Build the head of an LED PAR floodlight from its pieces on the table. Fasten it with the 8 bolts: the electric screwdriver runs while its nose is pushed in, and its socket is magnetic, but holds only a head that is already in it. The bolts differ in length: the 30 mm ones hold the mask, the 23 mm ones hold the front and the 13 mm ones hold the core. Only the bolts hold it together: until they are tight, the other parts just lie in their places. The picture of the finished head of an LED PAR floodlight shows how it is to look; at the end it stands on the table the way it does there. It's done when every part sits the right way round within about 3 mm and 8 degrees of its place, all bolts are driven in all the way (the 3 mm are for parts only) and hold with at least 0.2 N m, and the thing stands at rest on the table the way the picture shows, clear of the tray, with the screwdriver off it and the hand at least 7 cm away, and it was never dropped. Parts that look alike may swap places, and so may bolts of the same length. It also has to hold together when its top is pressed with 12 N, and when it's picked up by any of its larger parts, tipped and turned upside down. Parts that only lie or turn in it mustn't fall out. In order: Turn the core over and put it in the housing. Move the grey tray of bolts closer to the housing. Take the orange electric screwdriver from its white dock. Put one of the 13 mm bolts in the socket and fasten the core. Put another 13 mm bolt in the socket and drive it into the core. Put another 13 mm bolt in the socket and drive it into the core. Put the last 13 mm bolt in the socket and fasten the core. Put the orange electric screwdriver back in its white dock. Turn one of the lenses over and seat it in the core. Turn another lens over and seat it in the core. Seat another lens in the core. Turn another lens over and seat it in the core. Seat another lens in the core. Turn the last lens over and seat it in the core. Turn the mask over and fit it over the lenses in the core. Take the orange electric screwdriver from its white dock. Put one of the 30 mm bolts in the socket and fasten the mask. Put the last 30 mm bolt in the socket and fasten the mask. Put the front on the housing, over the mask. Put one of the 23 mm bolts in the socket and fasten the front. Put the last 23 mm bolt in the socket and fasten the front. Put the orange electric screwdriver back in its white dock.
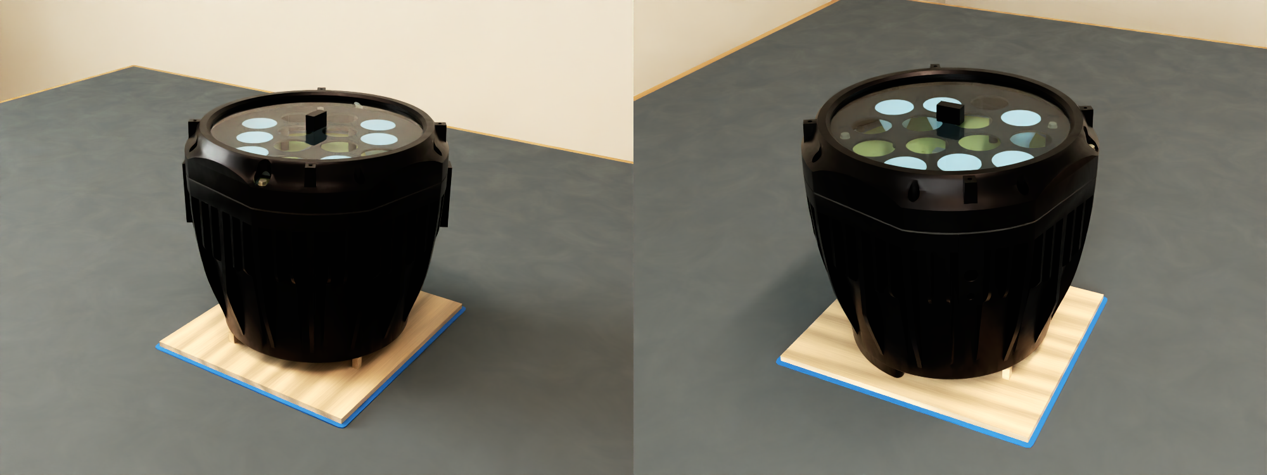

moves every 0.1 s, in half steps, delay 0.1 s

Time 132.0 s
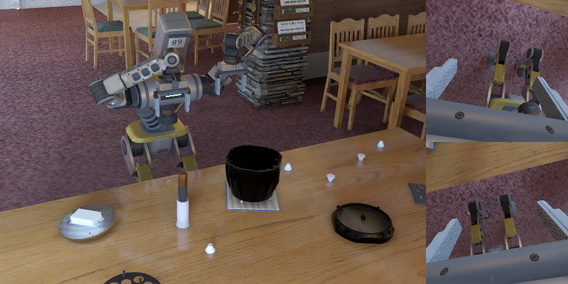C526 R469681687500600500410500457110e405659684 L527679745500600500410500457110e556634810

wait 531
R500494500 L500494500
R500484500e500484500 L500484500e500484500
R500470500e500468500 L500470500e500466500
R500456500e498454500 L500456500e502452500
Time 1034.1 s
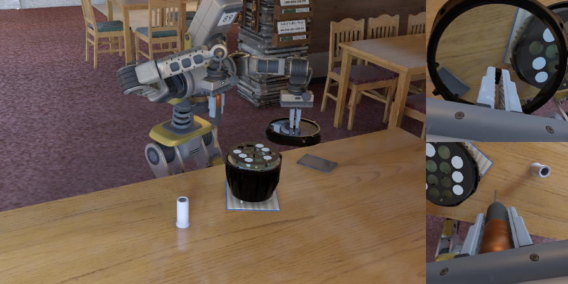C526 R510657629500600500439500421030e442627627 L575679653501600497400501502008e586645722

L396512480502500500500
L405516484504500501500
L421520487
L438526492
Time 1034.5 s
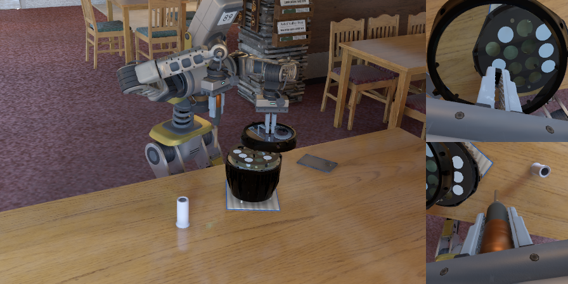C526 R510658629500600500438500421030e441627627 L556682649501600499400501502008e579645716

L454528495e482510486
L474528499502502500500
L488524500
L496516501
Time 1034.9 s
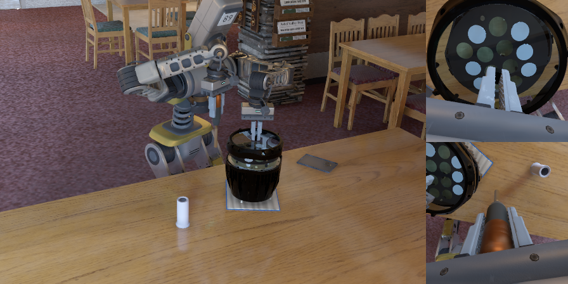C526 R510657629500600500438500421030e442627627 L546690648501600500400501503008e575649712

L500510502
hold
hold
L500496500
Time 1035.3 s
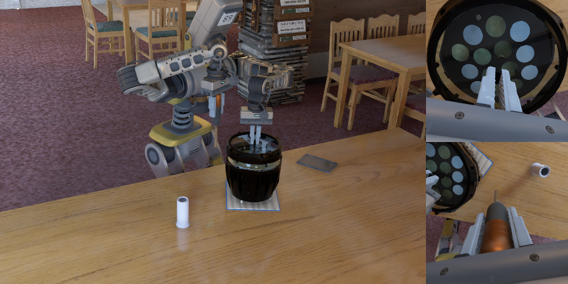C526 R510657629500600500439500421030e442627627 L545692648501600500400501503008e575650712

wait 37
L500498500500498500500
L502502500
L502508500
L502512500498500502500
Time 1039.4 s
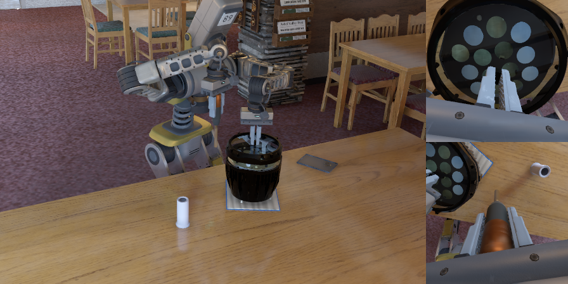C526 R510657629500600500438500421030e442627627 L546693648501600500400501502008e575650712

L502514502
L500516502
L498514502
L500508500
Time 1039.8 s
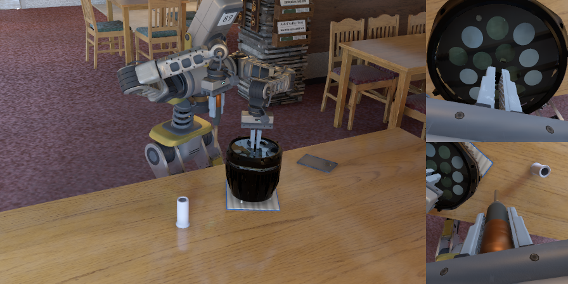C526 R510657629500600500438500421030e442627627 L546697648500600499400500502008e577653713

L502502500
hold
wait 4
L500498500
L498502500
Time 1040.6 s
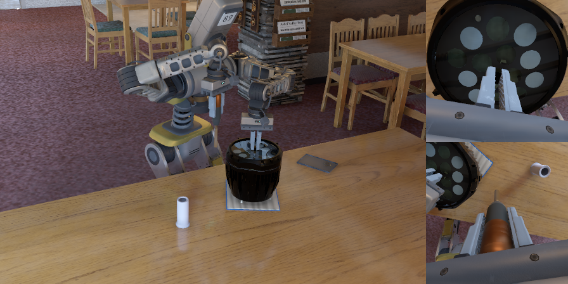C526 R510657629500600500438500421030e442627627 L546698648500600499400500502008e577654713

L498506500
hold
hold
hold
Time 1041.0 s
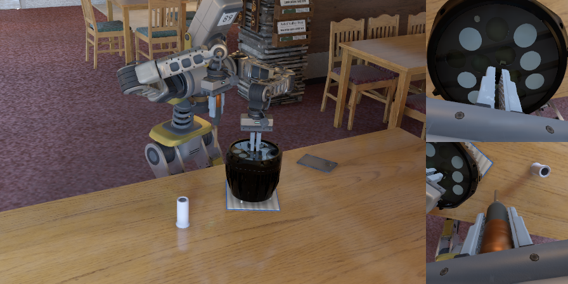C526 R510657629500600500438500421030e442627627 L546699648500600499400500502008e577654713

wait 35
L500504500500500500516
hold
hold
hold
hold
hold
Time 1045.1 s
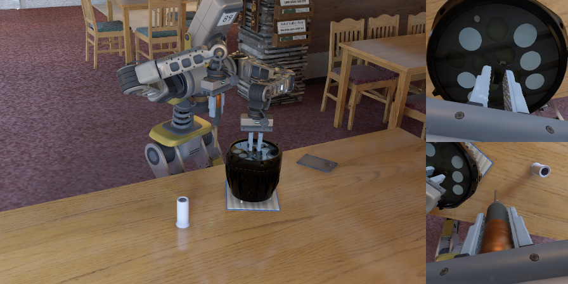C526 R510657630500600500438500421030e442627627 L546699648500600499400500502024e577654713

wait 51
L500498500
L500492500
L502478500
L504468501500498500500
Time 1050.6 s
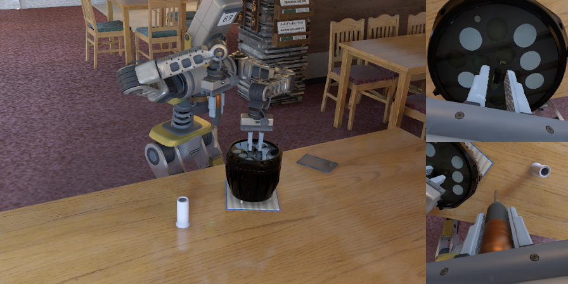C526 R510657629500600500438500421030e442627627 L546697648500600499400500502024e577653713

L515460507500490500500
L528456513500482500500
L547458521500474500500
L562466526500464500500
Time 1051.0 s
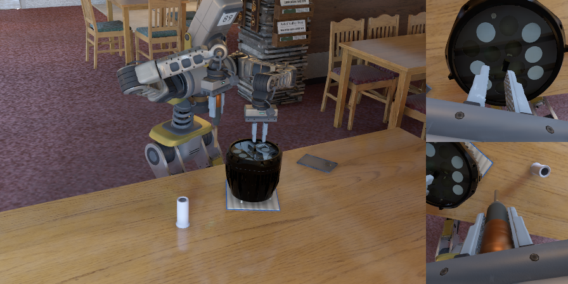C526 R510657629500600500438500421030e442627627 L552688651500600499401500489024e580649716

L575482534500456500500e547488541
L584498540500450500496
L587510545502448500500
L587520547502446500500
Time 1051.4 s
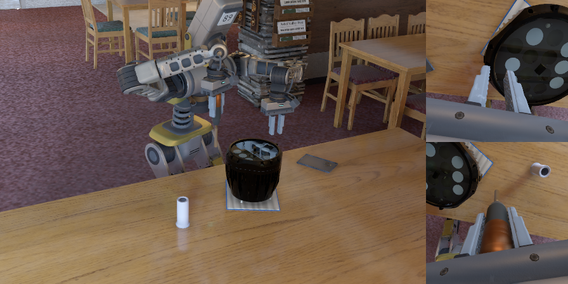C526 R510657630500600500438500421030e442627627 L569687659500600499411500455020e591649726

L585526548500448500500
L582530550500448500492
L579534554500450500500e539516564
Re499496504 L575536555500450500500
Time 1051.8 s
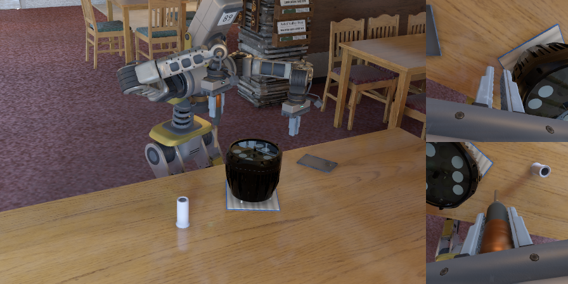C526 R510658629500600500438500421030e442627627 L587693670500600499435500424012e600653739

L575540557502450500500
L577544557502452500500
L575548557500454500500
L569546556500454500500
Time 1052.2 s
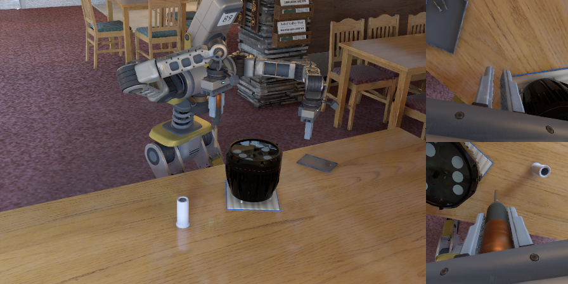C526 R510657630500600500439500421030e441627628 L602701681500600500463500407012e605657750

L564550561500454500500
L564554563500456500500
L560558562500458500500
L556560559500458500500
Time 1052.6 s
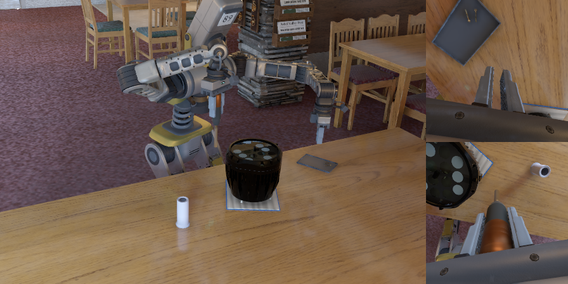C526 R510657630500600500438500421030e441627628 L616712694500600500496500400012e608663764

L548564558500460500500
L545566555500462500500e498518542
L536564545500468500500
L530560536500474500500
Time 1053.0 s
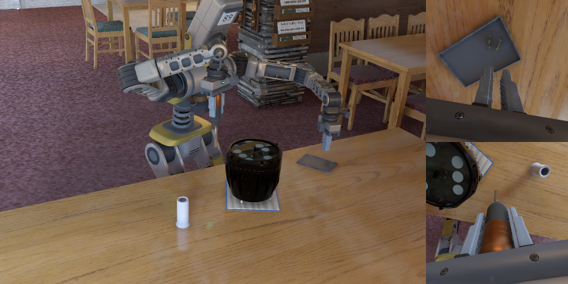C526 R510657630500600500438500421030e441626628 L627728707500600500528500404012e608668776

L521554526500482500500
L517540519500488498500
L508528512
L502516502
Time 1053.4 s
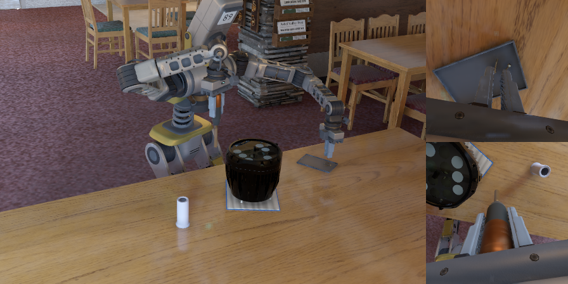C526 R510657630500600500438500421030e441626628 L631737711500600500537500407012e608672778

L500508500
hold
hold
hold
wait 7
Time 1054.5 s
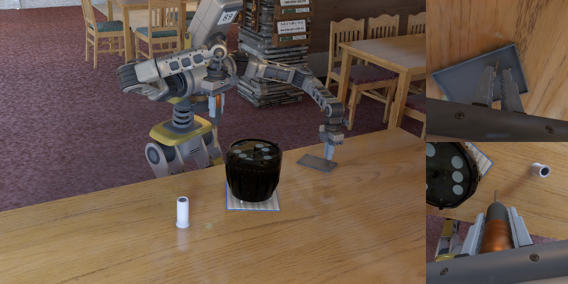C526 R510657629500600500438500421030e441626628 L631738711500600500537500407012e608673778

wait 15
L500506500
L500512502500500500497
L500518502500500500505
L500520500500500500514
L500520500
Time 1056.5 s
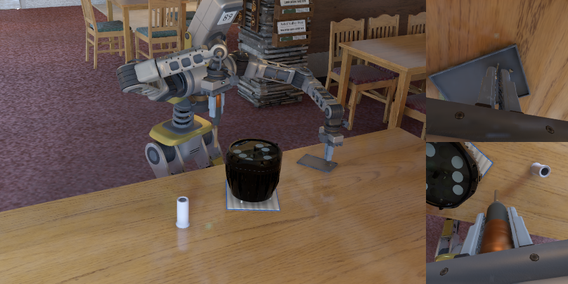C526 R510657630500600500438500421030e441626628 L631741711500600500537500407007e607674778

L502518500500500500494
L502514500
L500510498
L498508500
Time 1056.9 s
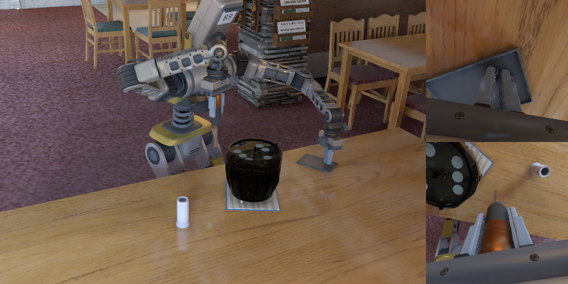C526 R510657630500600500438500421030e441626628 L631745711500600500537500407008e607675778

hold
hold
hold
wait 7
L500504502500500502492
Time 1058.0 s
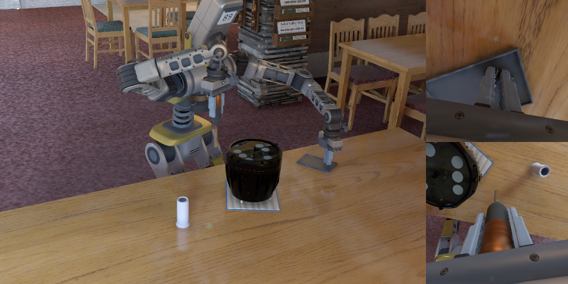C526 R510657629500600500438500421030e441626628 L631745711500600500537500407008e607675778

hold
hold
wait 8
R507498503500498500500 L500500500
R515498509 L500494500
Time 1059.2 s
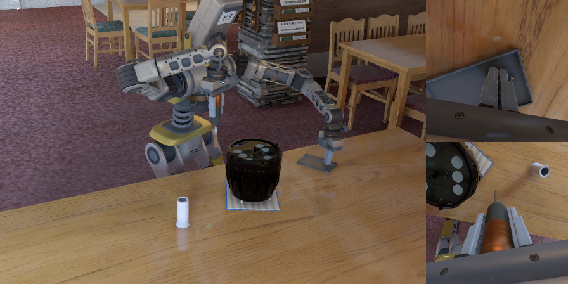C526 R510657630500600500438500421030e441626628 L631745711500600500537500407002e607675778

R529496520500494500500 L496484497500500502500
R543492529500490500500 L493472495497500504500
R560490540500486500500 L484464489494498511500
R574490549500484500500 L473458481490496521500
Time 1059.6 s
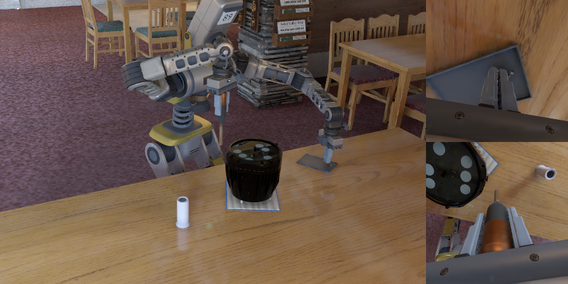C526 R516657633500600500442500418030e447623628 L630742710498600499537500407002e607675778

R583490554500482500500e581466515 L457454470484496532500
R589492559500482500500 L440452460478494541500
R590492562500482498500 L428450452473492548500
R590490562500482498500e590478531 L421448444470492553500
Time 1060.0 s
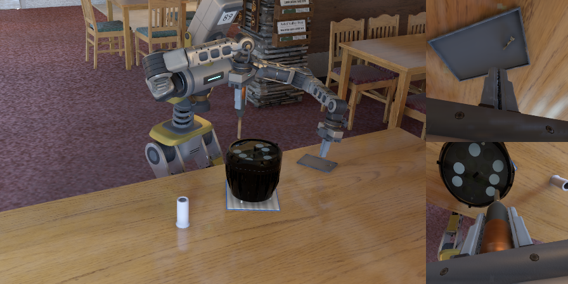C526 R533655645499600500453500412030e464617631 L621732704477597487540498409002e607674778

R591490558500480498500 L421448442469492555500
R593490558500480500500 L423446443469492555500e495522493
R591492556500482500500 L423444443469492555500
R589490555498482498500e587496557 L423440443469492555500
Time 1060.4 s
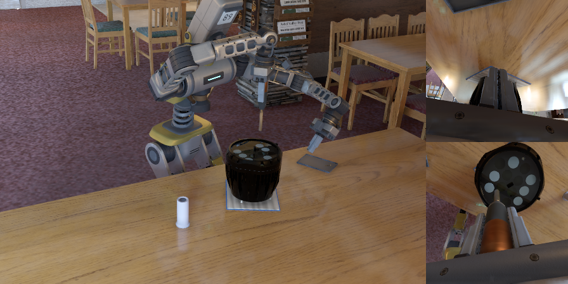C526 R553653658500600501467500406030e485613638 L604721692444575465547495412002e606678778

R582492550498482498500 L425438445471492556500
R573498546500484498500 L426438448472492554500
R558504537500488498500 L436442453473492548500
R544504527500492500500 L446444461476494540500
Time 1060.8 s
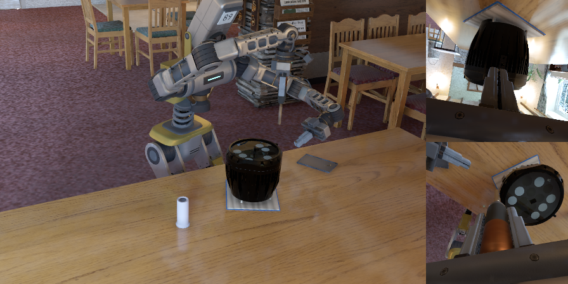C526 R571652669500600500479500402030e503614651 L588708680423538449554497416002e603686775

R526504515500494500500 L461452470482496531500
R513506507e508498512 L472462478488498522500
L484474489493498513500
L493486497497498506500
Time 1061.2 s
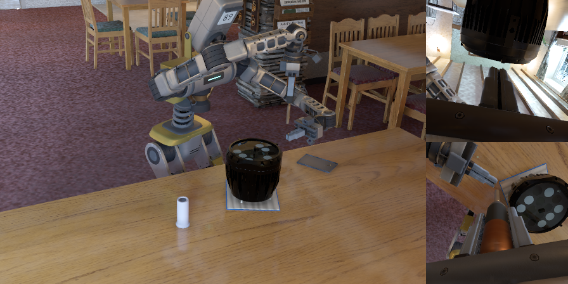C526 R578654673500600501484501401030e509615657 L578697673419509443557500418002e600693773

L498494500
hold
hold
hold
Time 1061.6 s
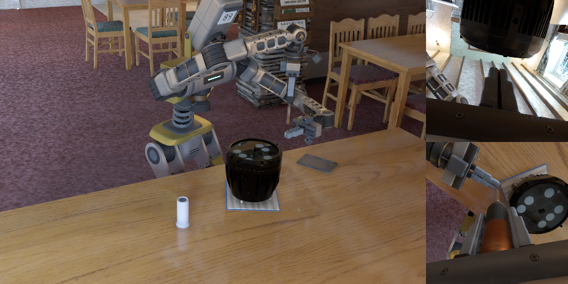C526 R578654673500600501484501401030e509615656 L578695673419508442558500419002e600693773

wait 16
L500500500500500500509
hold
hold
hold
